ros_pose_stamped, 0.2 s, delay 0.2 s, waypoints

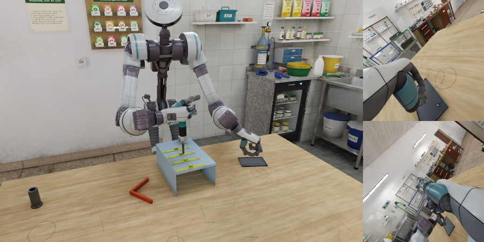R 734 -56 392, -54 84 2, 84 54 2, 0, tips 84 118 98, 32 49 81, 7 49 83. L 737 301 56, 5 14 -99, -52 -84 -15, 0, tips 24 -50 133, 28 -66 135, 9 -55 81. Base. Camera 1755 -470 752, -88 30 -37, 33 94 -1
right_pose: {position: {x: 0.7338, y: -0.0561, z: 0.3924}, orientation: {x: -0.329, y: -0.619, z: -0.347, w: 0.623}}
right_gripper: {position: 0.0000}
right_thumb: {thumb_x: 0.0838, thumb_y: 0.1176, thumb_z: 0.0983}
right_index: {index_x: 0.0322, index_y: 0.0488, index_z: 0.0813}
right_middle: {middle_x: 0.0068, middle_y: 0.0487, middle_z: 0.0830}
left_pose: {position: {x: 0.7373, y: 0.3015, z: 0.0562}, orientation: {x: -0.959, y: 0.273, z: -0.004, w: 0.076}}
left_gripper: {position: 0.0000}
left_thumb: {thumb_x: 0.0239, thumb_y: -0.0500, thumb_z: 0.1327}
left_index: {index_x: 0.0277, index_y: -0.0657, index_z: 0.1349}
left_middle: {middle_x: 0.0089, middle_y: -0.0549, middle_z: 0.0814}
base: {forward: 0.0000, left: 0.0000, turn_left: 0.000}

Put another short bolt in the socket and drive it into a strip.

right_pose: {position: {x: 0.7243, y: -0.0110, z: 0.4030}, orientation: {x: -0.330, y: -0.621, z: -0.346, w: 0.620}}
right_thumb: {thumb_x: 0.0834, thumb_y: 0.1179, thumb_z: 0.0982}
right_index: {index_x: 0.0319, index_y: 0.0519, index_z: 0.0759}
right_middle: {middle_x: 0.0071, middle_y: 0.0520, middle_z: 0.0753}
left_pose: {position: {x: 0.7351, y: 0.2823, z: 0.0829}, orientation: {x: -0.901, y: 0.385, z: 0.014, w: 0.197}}
left_thumb: {thumb_x: 0.0250, thumb_y: -0.0527, thumb_z: 0.1316}
left_index: {index_x: 0.0276, index_y: -0.0636, index_z: 0.1338}
left_middle: {middle_x: 0.0088, middle_y: -0.0548, middle_z: 0.0814}
